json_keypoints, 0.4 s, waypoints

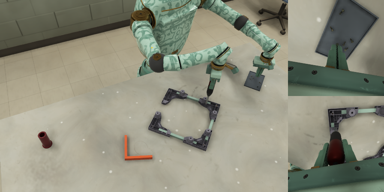R 562 -140 178, -1 -1 -100, 60 -80 0, 32. L 615 277 34, 0 -1 -100, -81 -58 1, 2. Base. Camera 1024 -966 1086, -51 42 -75, 63 78 0
{"right": {"points": [562.9, -139.4, 298.1, 546.4, -119.9, 178.1, 577.4, -161.1, 178.2]}, "left": {"points": [615.1, 278.0, 154.3, 606.3, 270.8, 34.4, 623.8, 283.3, 34.3]}, "base": [0.0, 0.0, 0.000]}

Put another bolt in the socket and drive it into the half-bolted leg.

{"right": {"points": [563.3, -139.5, 295.2, 555.8, -132.6, 175.2, 567.8, -148.6, 175.3]}, "left": {"points": [615.5, 278.6, 183.0, 607.0, 271.9, 63.1, 623.3, 283.6, 63.0]}, "base": [0.0, 0.1, 0.000]}
